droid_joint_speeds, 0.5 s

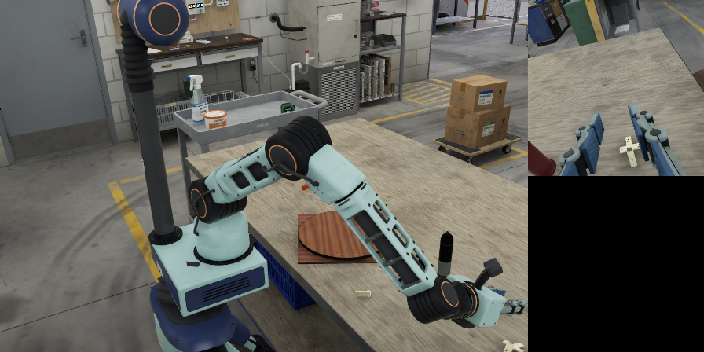R joints 80 50 16 91 72 53 -133, 473 -470 940, 89 13 -45, 14 -99 0, 36. Torso joints 330. Base. Camera -315 -1018 1635, 38 83 -41, 90 -44 -6

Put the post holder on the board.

[0.01, 0.45, 0.01, -0.17, 0.06, -0.07, -0.32, 0.74, 0.000, 0.000, 0.000, 0.000]
